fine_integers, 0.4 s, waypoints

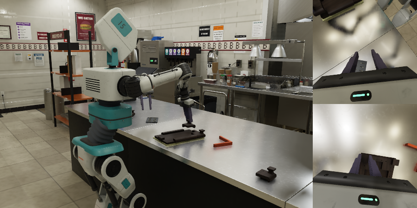R 608 -140 93, 26 -4 -96, -18 -98 -1, 28. L 514 229 131, -18 -36 -92, -89 46 0, 52. Base. Camera -777 -1369 588, 64 74 -20, 75 -66 0
60842,-13979,9255,30885,-2891,4162,2751,51406,22908,13130,14456,-23709,3064,5157,0,0,0

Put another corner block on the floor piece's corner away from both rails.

60923,-13808,8812,30771,-3011,4104,1752,53490,32190,12362,13812,-26364,1834,5157,-11,-2,1
